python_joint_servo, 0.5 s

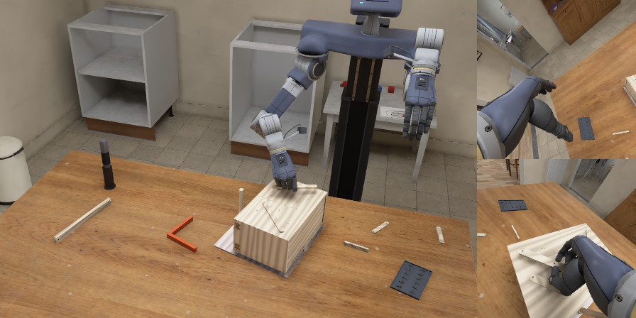R joints 39 47 -48 84 55 -83 -1, 553 -166 187, -17 23 -96, 91 42 -6, 4, tips 18 33 106, 18 59 108, 7 45 63, -10 43 56, -22 41 51. L joints -4 109 -2 27 -1 -99 4, 682 156 562, 0 0 -100, -100 0 0, 96, tips 15 12 123, 21 -106 124, 4 -106 125, -13 -107 122, -28 -104 102. Torso joints 603. Base. Camera 2016 47 1230, -81 -23 -53, -28 96 2
right.servo_j([0.679, 0.824, -0.833, 1.464, 0.955, -1.446, -0.013])
right.gripper.move(0.004)
right.move_thumb(0.018, 0.033, 0.106)
right.move_index(0.018, 0.059, 0.108)
right.move_middle(0.007, 0.045, 0.063)
right.move_ring(-0.010, 0.043, 0.056)
right.move_little(-0.022, 0.041, 0.051)
left.servo_j([-0.071, 1.903, -0.028, 0.467, -0.016, -1.724, 0.063])
left.gripper.move(0.096)
left.move_thumb(0.015, 0.012, 0.123)
left.move_index(0.021, -0.106, 0.124)
left.move_middle(0.004, -0.106, 0.125)
left.move_ring(-0.013, -0.107, 0.122)
left.move_little(-0.028, -0.104, 0.102)
torso.move(0.603)
base.move(0.000, 0.000, 0.000)

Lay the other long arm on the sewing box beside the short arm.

right.servo_j([0.678, 0.813, -0.832, 1.442, 0.964, -1.433, -0.038])
right.gripper.move(0.000)
right.move_thumb(0.019, 0.042, 0.101)
right.move_index(0.020, 0.048, 0.102)
right.move_little(-0.021, 0.041, 0.051)
